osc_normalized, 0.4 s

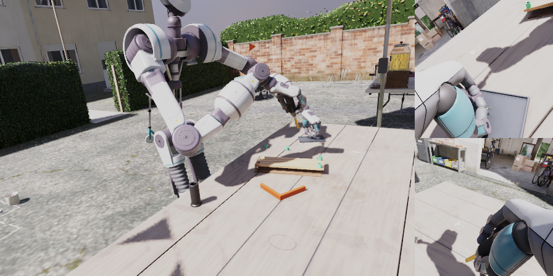R 555 183 1037, -3 39 -92, 98 18 5, 24, tips 22 36 153, 33 79 153, 8 83 153. L 527 552 775, 3 -6 -100, -94 34 -5, 0, tips 25 -50 132, 28 -66 135, 9 -55 81. Base. Camera 1056 -1065 1352, -61 73 -31, 78 61 -11

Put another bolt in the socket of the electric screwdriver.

[0.000, 0.000, 0.000, 0.000, 0.000, 0.000, 0.84, 0.000, 0.000, 0.000, 0.000, 0.000, 0.000, 0.000, 0.000, 0.000, -0.004, -0.003, 0.008, 0.000, 0.000, 0.000, 1.00, 0.000, 0.000, 0.000, 0.000, 0.000, 0.000, 0.000, 0.000, 0.000, 0.000, 0.000, 0.000]
